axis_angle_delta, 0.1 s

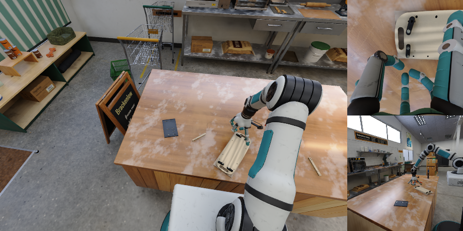R 622 -137 61, 1 0 -100, -8 100 0, 17, tips 0 -17 132, 111 -36 131, 10 13 132, -10 13 133, -110 -35 132. Base. Camera 18 197 900, 61 9 -78, 15 -99 0

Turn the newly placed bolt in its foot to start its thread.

position: -0.1 0.0 -0.1; rotation: -0.03 0.18 0.98 3.1; thumb: 0.0 0.0 0.0; index: 0.2 -0.1 -0.2; middle: 0.0 0.0 0.0; ring: 0.0 0.0 0.0; little: -0.3 -0.1 -0.3
base: 0.0 0.0 0.0
